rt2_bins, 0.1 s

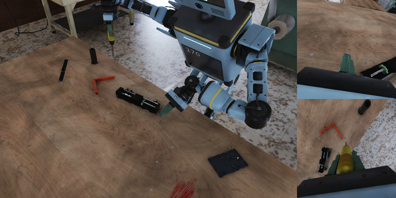R 401 -419 301, 0 0 -100, -72 -70 0, 35. L 512 72 84, 78 -23 -58, -28 -96 0, 0. Base. Camera 1092 535 879, -53 -50 -68, -70 72 1

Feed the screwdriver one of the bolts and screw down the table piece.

0 128 128 128 128 128 128 197 127 129 127 129 138 156 255 128 128 128
